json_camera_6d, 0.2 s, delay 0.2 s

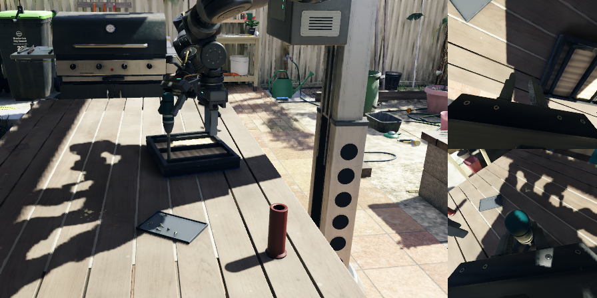R -170 -116 1314, -35 83 -44, -90 -17 39, 36. L -36 -56 1214, -1 94 34, -35 -33 88, 28. Base. Camera 543, 2 -94 -34
{"right": {"position": [-0.170, -0.116, 1.314], "rotation": [-0.248, -0.534, -0.808, -0.904, -0.172, 0.391], "gripper": 0.036}, "left": {"position": [-0.036, -0.056, 1.214], "rotation": [-0.938, 0.108, -0.328, -0.346, -0.326, 0.880], "gripper": 0.028}, "base": [0.000, 0.000, 0.000]}

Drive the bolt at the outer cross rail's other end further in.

{"right": {"position": [-0.169, -0.118, 1.314], "rotation": [-0.197, -0.534, -0.823, -0.938, -0.143, 0.317], "gripper": 0.000}, "left": {"position": [-0.036, -0.056, 1.214], "rotation": [-0.938, 0.108, -0.328, -0.345, -0.325, 0.881], "gripper": 0.028}, "base": [0.000, 0.000, 0.000]}
